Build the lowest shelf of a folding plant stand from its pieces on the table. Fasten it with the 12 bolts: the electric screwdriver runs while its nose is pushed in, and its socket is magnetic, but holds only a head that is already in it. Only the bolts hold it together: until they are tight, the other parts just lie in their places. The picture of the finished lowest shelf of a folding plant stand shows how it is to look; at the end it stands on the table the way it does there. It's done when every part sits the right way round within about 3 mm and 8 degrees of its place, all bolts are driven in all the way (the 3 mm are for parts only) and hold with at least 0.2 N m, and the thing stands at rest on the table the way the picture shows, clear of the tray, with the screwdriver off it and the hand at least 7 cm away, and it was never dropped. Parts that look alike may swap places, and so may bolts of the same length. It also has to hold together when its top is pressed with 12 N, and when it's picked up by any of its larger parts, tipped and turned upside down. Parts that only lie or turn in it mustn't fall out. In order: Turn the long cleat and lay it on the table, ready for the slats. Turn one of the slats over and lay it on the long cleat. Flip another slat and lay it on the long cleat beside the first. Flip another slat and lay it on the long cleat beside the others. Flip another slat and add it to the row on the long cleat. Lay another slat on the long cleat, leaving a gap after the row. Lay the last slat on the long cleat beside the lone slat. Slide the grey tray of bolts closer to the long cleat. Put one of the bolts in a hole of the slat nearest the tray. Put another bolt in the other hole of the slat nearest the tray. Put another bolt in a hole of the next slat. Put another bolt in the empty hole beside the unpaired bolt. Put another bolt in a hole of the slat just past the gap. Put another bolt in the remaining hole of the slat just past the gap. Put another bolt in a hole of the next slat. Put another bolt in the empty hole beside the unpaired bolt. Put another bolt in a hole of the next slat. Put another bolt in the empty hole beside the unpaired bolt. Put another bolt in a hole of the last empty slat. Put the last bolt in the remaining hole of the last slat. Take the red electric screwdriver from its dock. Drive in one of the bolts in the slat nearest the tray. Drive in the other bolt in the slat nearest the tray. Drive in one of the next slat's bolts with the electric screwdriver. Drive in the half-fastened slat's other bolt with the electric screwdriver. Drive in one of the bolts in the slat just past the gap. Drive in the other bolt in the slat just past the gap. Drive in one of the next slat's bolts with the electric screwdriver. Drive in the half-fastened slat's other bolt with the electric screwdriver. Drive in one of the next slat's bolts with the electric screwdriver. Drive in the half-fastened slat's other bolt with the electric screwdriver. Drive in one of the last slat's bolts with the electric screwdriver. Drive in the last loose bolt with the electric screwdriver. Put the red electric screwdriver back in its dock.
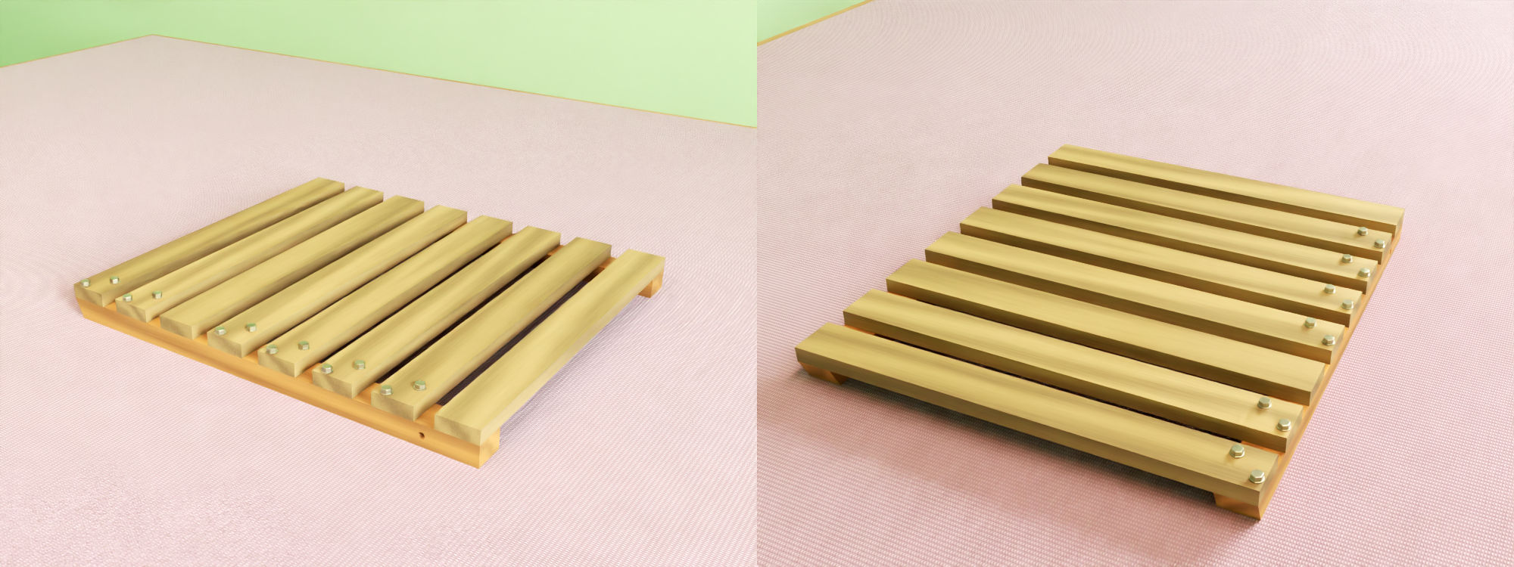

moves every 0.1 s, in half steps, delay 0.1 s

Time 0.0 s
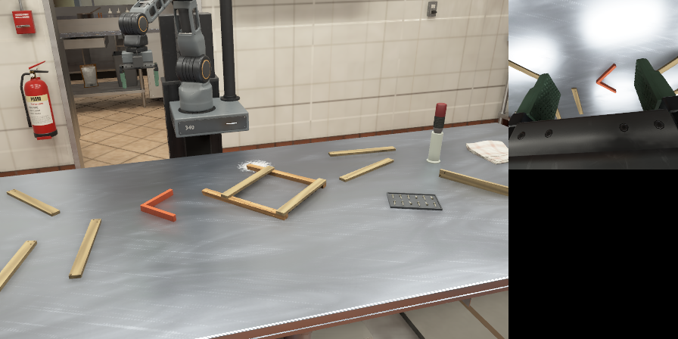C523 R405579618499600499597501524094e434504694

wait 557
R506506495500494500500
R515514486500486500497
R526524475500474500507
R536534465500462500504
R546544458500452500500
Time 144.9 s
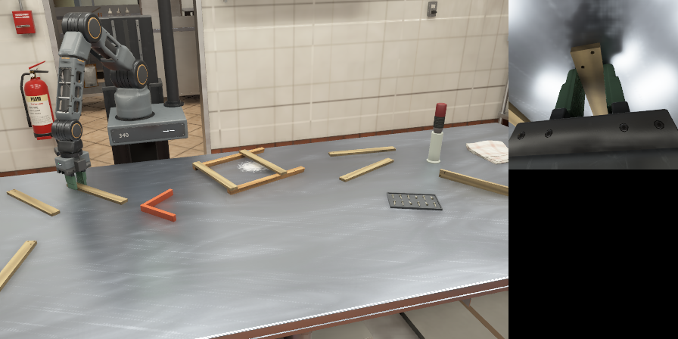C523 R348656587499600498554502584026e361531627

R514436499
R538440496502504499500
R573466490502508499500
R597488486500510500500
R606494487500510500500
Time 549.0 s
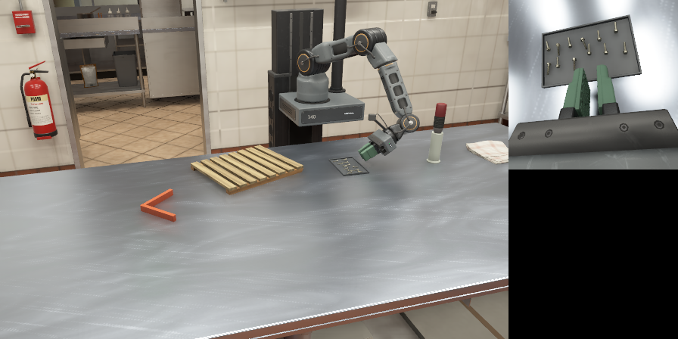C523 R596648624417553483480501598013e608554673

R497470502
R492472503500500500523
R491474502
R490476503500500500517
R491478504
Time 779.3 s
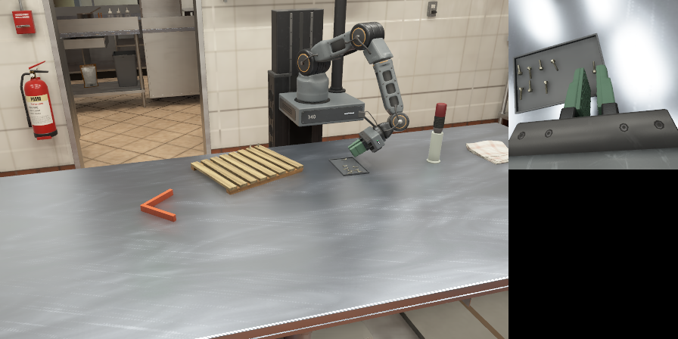C523 R587648634416554492490500600012e605549674

R470508498
R486512498
R497512500500504500500
R502506499500512500500
R499502496500518500500
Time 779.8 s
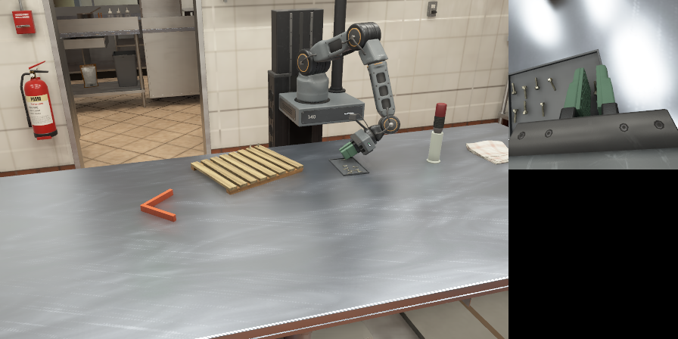C523 R580651634416554493491500600012e602549671

R499502496500524500500
R500502497500524500500
R500500497500520500500
R500498497502512499500
R500492500502498499500
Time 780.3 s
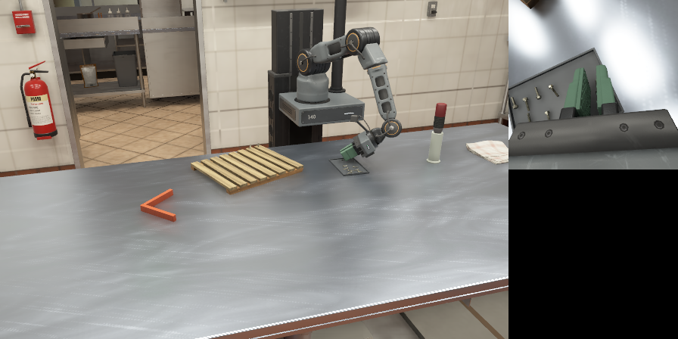C523 R580651633416554509510500599012e600553668

R501486502500488500500
R514488502498488501500
R529492498
R543496497500498500500
R549496498
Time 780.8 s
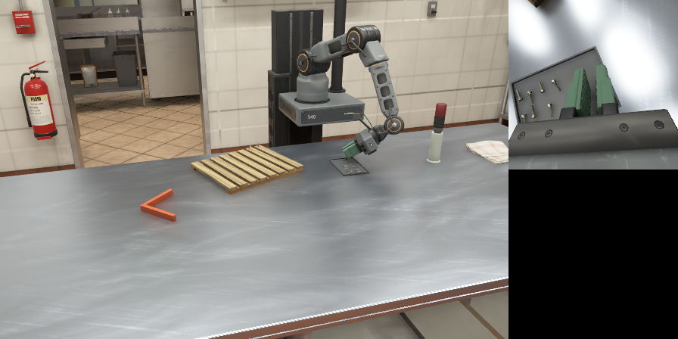C523 R583649633416554505506500600012e602551670

R544496499
R532498498
R516500501
hold
hold
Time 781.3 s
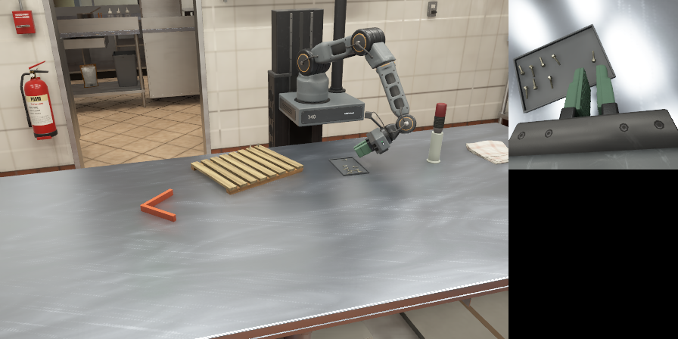C523 R593648632416554504505500600012e606554672

hold
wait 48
R490500500
R474502499
R459502499500502500500
R448504502500504500500
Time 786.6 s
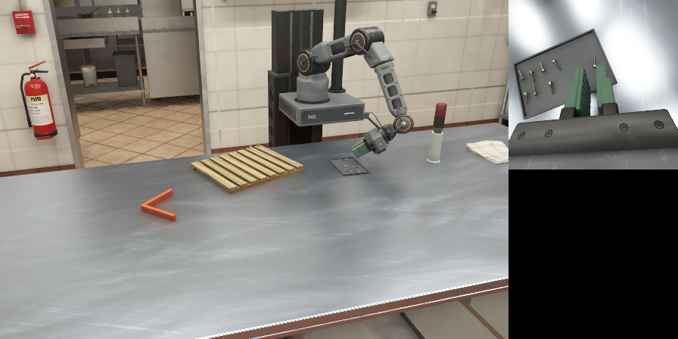C523 R589648632416554504505500600012e605553672

R454508502
R468512504
R484514502
R496516501
R500512500
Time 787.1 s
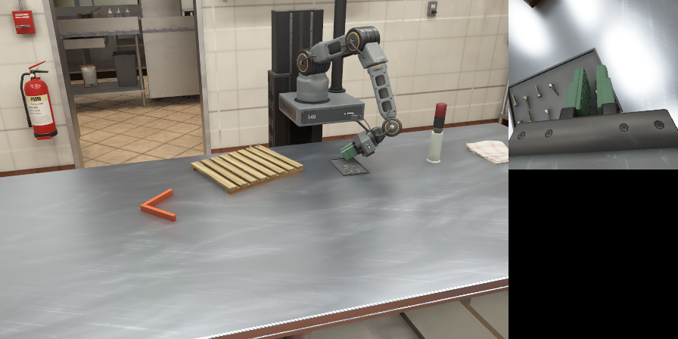C523 R580651633416554506507500600012e600552669

hold
R500502500500502500488
hold
hold
hold
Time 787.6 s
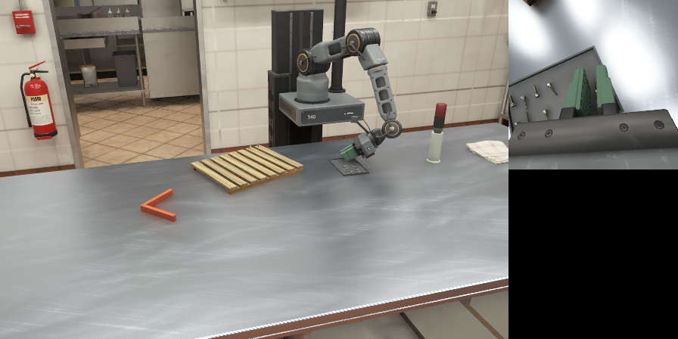C523 R580652633416554506508500600012e601554669

hold
hold
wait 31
R500500500
R502488499
R504472499
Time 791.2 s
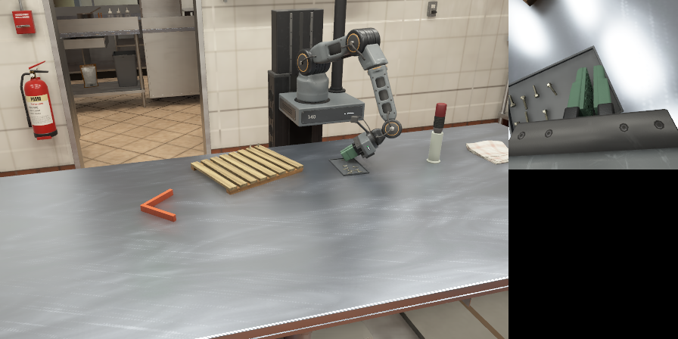C523 R580652633416554507508500600006e601554669

R499450498500502497500
R488440494500506493500
R453454485498514481500
R419478476497520472500
R398492475494524469500
